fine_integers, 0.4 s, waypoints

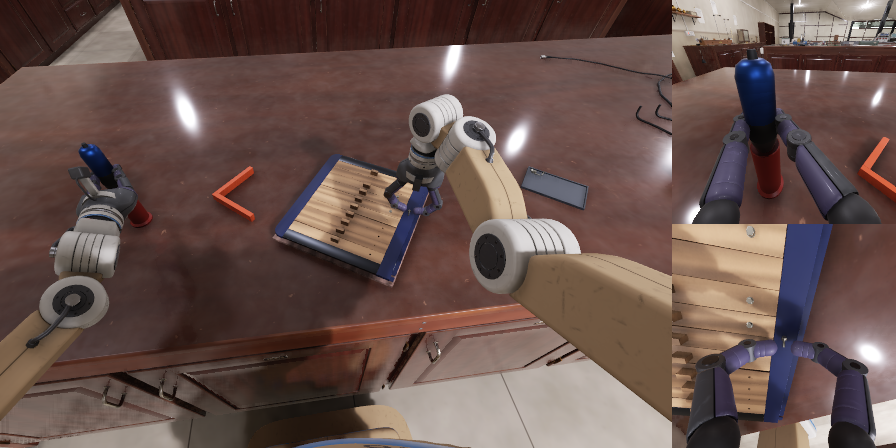R 538 -241 33, -1 0 -100, -46 -89 0, 14, tips 0 -16 130, 0 15 131. L 633 360 146, 98 17 -10, 17 -98 4, 20, tips 0 -8 150, 0 -45 156. Base. Head -8 50. Camera 104 -10 545, 63 -9 -77, -14 -99 0
53757,-24145,3291,30534,-7362,-83,1384,0,-1551,13022,0,1493,13075,63254,36006,14628,-22564,-2350,-20386,2003,0,-804,15034,0,-4467,15648,0,0,0,-1385,8737

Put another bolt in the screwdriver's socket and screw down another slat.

53790,-24090,2308,30588,-7318,-31,1384,0,-1567,13027,0,1505,13068,63241,36038,14622,-22564,-2340,-20380,507,300,-5903,10634,-300,2533,13948,-1,-1,0,-1382,8737
